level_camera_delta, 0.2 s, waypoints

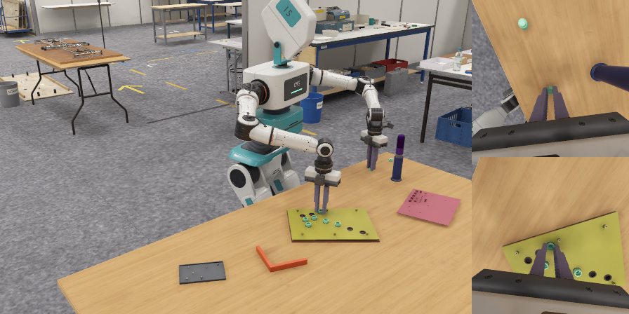R 316 894 1609, -1 100 -2, 89 0 -46, 18. L 630 904 2038, 0 100 0, 46 0 -89, 14. Base. Camera 925, -1 38 92, 100 2 0

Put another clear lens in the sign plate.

R500503500500500500515 L500501500500500500486 B500500500
